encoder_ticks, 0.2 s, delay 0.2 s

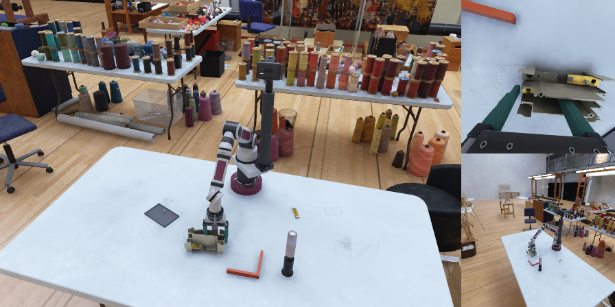R joints -42 47 92 -12 48 152, 331 302 41, 0 0 -100, 84 -54 0, 75. Camera 774 1251 1174, -40 -73 -55, -88 48 0
1567,2581,3089,1909,2597,3782,75

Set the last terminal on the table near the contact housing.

1569,2508,3083,1884,2701,3739,80
